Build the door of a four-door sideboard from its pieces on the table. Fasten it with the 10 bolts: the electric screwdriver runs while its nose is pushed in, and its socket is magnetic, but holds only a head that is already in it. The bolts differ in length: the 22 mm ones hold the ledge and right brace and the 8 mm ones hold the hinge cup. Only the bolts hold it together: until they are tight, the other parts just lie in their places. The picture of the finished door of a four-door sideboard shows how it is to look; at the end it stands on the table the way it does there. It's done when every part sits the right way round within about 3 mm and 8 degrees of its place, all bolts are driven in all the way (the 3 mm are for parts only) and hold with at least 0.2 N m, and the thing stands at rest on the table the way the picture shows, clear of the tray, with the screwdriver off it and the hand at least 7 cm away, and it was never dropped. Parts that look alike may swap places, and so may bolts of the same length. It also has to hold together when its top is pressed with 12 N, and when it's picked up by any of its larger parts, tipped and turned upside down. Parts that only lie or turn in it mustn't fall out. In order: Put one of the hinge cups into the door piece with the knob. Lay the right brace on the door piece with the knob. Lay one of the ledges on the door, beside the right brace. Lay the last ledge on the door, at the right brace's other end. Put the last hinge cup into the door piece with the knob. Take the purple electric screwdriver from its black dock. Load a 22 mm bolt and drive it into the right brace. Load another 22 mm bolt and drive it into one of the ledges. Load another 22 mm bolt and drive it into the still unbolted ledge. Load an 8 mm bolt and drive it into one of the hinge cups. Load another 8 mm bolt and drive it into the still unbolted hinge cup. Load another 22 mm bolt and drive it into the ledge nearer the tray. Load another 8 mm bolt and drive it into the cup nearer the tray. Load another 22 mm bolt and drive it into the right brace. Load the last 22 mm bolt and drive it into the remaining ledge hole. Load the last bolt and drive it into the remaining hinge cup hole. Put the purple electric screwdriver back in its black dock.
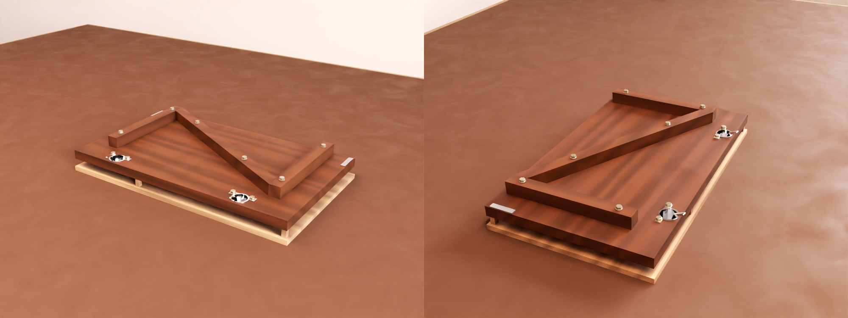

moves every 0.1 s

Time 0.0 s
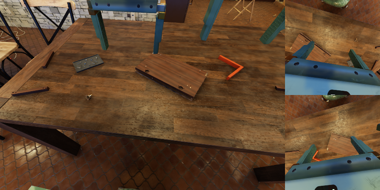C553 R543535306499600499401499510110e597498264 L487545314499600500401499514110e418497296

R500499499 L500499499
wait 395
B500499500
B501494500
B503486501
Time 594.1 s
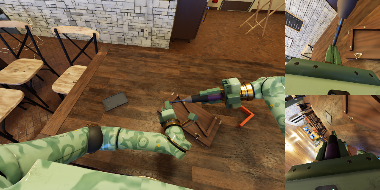C553 R557605323413548514540584464033e608593242 L524625329503530595540587471002e451605279

hold
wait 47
L500499500500500500518
hold
R498499499
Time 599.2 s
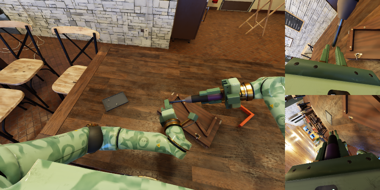C553 R557605323413547514540584464033e608593243 L524625329503530595540587471020e451605279

hold
R500498499 L500500498
R502497499 L500499495
R503496499499500499500 L498498492500500500495
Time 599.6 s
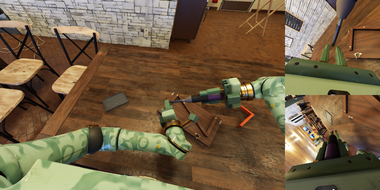C553 R557604323413548514540584464033e608593242 L524625327503530595540587471020e451606278

R500494500497502495500 L493498491497500499500
R493492502494503490500 L485501494494499498500
R484490504491504484500 L473505501490498496500
R477491506489506480500 L464510509486497494500
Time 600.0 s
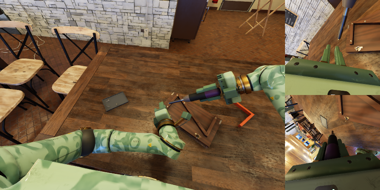C553 R552602325425565512553570453033e611588247 L516626326503541591544581462015e445608277

R474493507489508478500 L459513515483496494500e463499506
R473496507489509477500 L457514517481496494500
R474502507489509476500e483481541 L455514517481495494500
R474508507490510477500 L454515516481495494500
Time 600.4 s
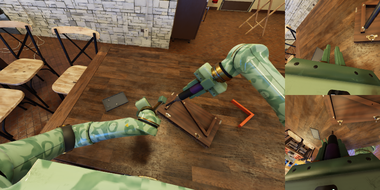C553 R541603328455589507566539436033e607579263 L497633333502564576554563445015e428607279

R475516507491511476500 L454516516481494495500
R476519507492511476500 L454517517481494495500
R480518506494510478500 L454516518481494495500
R483516505495509481500 L453514518481493496500
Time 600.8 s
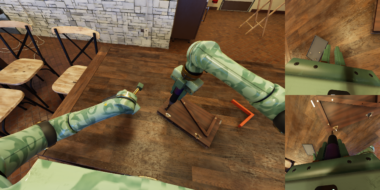C553 R532612331490599501564507423033e593572279 L477640339502583555564541435015e413602280

R487511503497507486500 L454513516481493497500
R492505501499504492500 L455512516481493497500
R496501500499502497500 L455512516481492497500e484487506
L455512515481492498500
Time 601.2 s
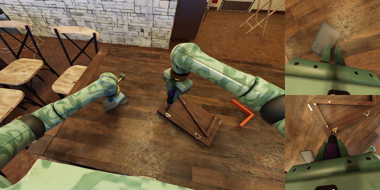C553 R529615332501600498559498419033e585569285 L458646346501596529573519434015e403595283

R500498500500500500500 L455512515481492499500
L456511515482492499500
L463513513485493500500
L472515510488495500500
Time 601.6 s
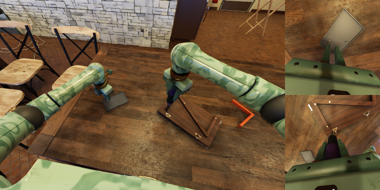C553 R529615332501600499559499420033e585569285 L441652351501600505580502440015e402590288

L483517505492497500500
L491517502
L497513501
L499508500
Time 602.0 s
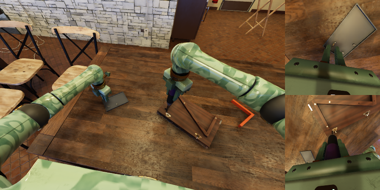C553 R529615332501600499559499420033e585569285 L437658352501600500581499441015e405590290

hold
R500499499 L500501499500499500500
hold
L501499499500500500500
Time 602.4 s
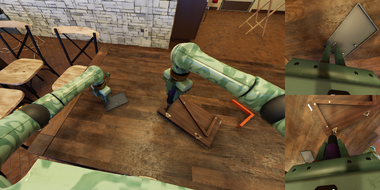C553 R529615332501600499559499420033e585569285 L437659352501600500581499442015e405591290

hold
L500499500
hold
hold
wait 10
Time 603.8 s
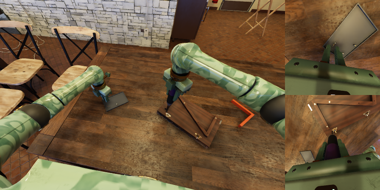C553 R529615332501600499559499420033e585569285 L437659352501600500581499441015e406591290

hold
hold
hold
hold
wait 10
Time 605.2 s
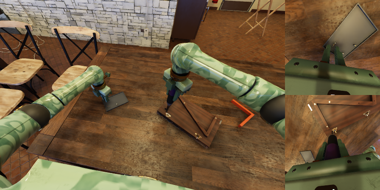C553 R529615332501600499559499420033e585569285 L437659352501600500581499441015e406591290

hold
hold
hold
hold
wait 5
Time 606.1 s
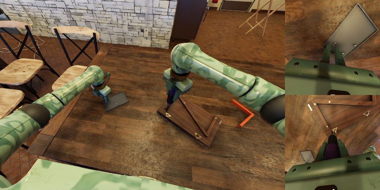C553 R529615332501600499559499420033e585569285 L437659352501600500581499441015e406591290

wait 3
R500500499
R501502499
R501504500
R501505500
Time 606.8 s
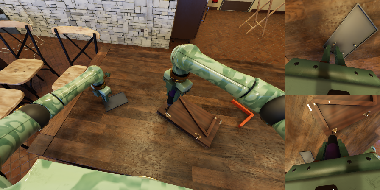C553 R529616332501600499559499420033e585570285 L437659352501600500581499441015e406591290

R501504499
R501502499
hold
R500499499
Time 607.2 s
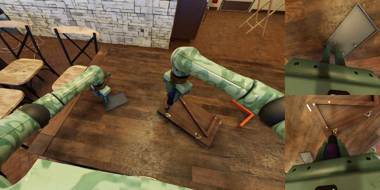C553 R530618332501600499559499420033e585571284 L437659352501600500581499441015e406591290

hold
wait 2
R500500500
R500502500
R500502499
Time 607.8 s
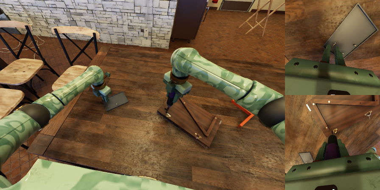C553 R530619332501600499559498420033e585571284 L437659352501600500581499441015e406591290

hold
hold
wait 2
R500499500
R500501500
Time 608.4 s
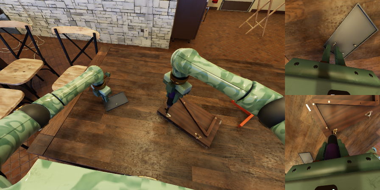C553 R530619332501600499559499420033e585572284 L437659352501600500581499441015e406591290

R500502499
R500501499
hold
R500501500
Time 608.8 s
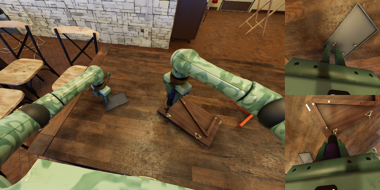C553 R530620332501600499559499420033e585572284 L437659352501600500581499441015e406591290

hold
hold
R500503499
R500504499
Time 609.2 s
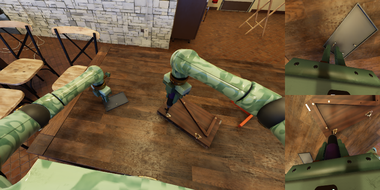C553 R530620332501600499559499420033e585572284 L437659352501600500581499441015e406591290

L500500500
R500503500 L500502500
R500504500 L501503500
R500504500 L501504499
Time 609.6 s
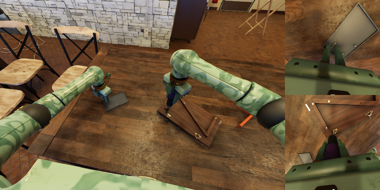C553 R530621332501600498559498420033e585572284 L437660352501600500581499441015e406591290

R500504499 L501505499
R500504499 L501505499
L500504500
R500504500 L500504501
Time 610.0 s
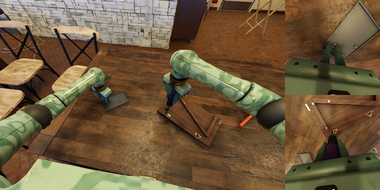C553 R530621332501600499560498420033e585573284 L438662352501600500581499441015e407592290

R500505500 L500504501
L500503500
L500502500
L500502500
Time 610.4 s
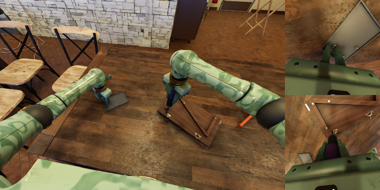C553 R530621332501600498560498420033e585573284 L438663352501600500581499441015e407592290

L500500500
hold
hold
hold
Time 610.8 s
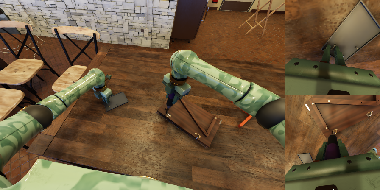C553 R530621332501600498560498420033e585573284 L438663352501600500581499441015e407592290

hold
hold
hold
R500504499
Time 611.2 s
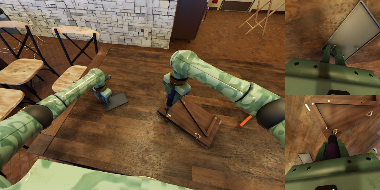C553 R530621332501600498560498420033e585573284 L438663352501600500581499441015e407592290

R500505499
hold
hold
hold
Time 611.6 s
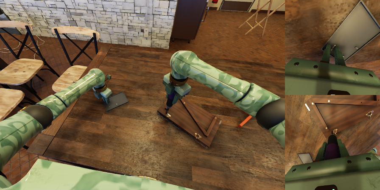C553 R530621332501600499560498420033e585573284 L438663352501600500581499441015e407592290

R500505500
hold
hold
hold
